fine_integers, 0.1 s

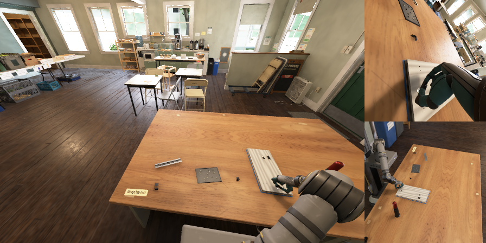R 416 -317 44, 0 -11 -99, 77 63 -6, 10, tips 14 23 91, 15 54 92, 6 37 56. Base. Camera 26 169 733, 80 11 -59, 13 -99 0
41559,-31685,4419,13178,27948,-1458,1014,1406,2274,9062,1475,5361,9193,570,3735,5583,0,0,0

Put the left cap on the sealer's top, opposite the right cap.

42309,-33655,4184,17587,25560,-701,654,1386,2400,8967,1501,4974,9036,571,3744,5584,0,-3,0
